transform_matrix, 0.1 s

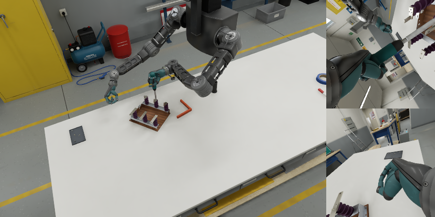R 700 -189 120, 1 81 -58, 99 -8 -10, 0, tips 18 39 106, 20 50 107, 7 44 70, -10 41 62. L 489 4 299, 79 61 -5, -61 79 2, 0, tips 36 -63 103, 20 -36 71, 6 -34 70, -9 -32 64. Base. Camera 1076 1099 1340, -36 -60 -71, -81 58 -8
right matrix: 0.126 0.992 0.010 0.700 0.576 -0.081 0.814 -0.189 0.808 -0.097 -0.581 0.120; gripper: 0.000; thumb: 0.018 0.039 0.106; index: 0.020 0.050 0.107; middle: 0.007 0.044 0.070; ring: -0.010 0.041 0.062
left matrix: -0.049 -0.614 0.788 0.489 -0.013 0.789 0.614 0.004 -0.999 0.020 -0.047 0.299; gripper: 0.000; thumb: 0.036 -0.063 0.103; index: 0.020 -0.036 0.071; middle: 0.006 -0.034 0.070; ring: -0.009 -0.032 0.064
base: 0.000 0.000 0.000

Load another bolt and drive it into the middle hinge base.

right matrix: 0.126 0.992 0.010 0.701 0.576 -0.081 0.814 -0.189 0.808 -0.096 -0.581 0.120; thumb: 0.018 0.040 0.105; index: 0.020 0.049 0.107
left matrix: -0.053 -0.614 0.787 0.491 -0.018 0.789 0.614 0.004 -0.998 0.019 -0.053 0.299; thumb: 0.035 -0.065 0.102; index: 0.021 -0.045 0.057; middle: 0.005 -0.046 0.059; ring: -0.010 -0.042 0.054
